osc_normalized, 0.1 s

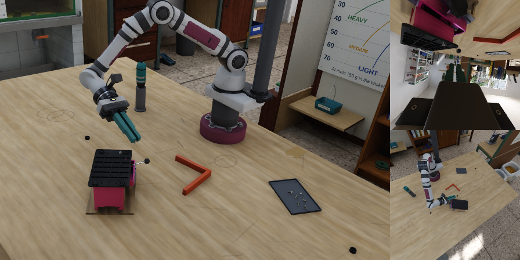R 428 41 147, 1 92 -40, -100 -1 -6, 6. Camera 973 785 699, -63 -60 -49, -72 68 9

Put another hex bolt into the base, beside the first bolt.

[0.085, -0.073, -0.019, 0.073, 0.026, -0.028, 1.00]
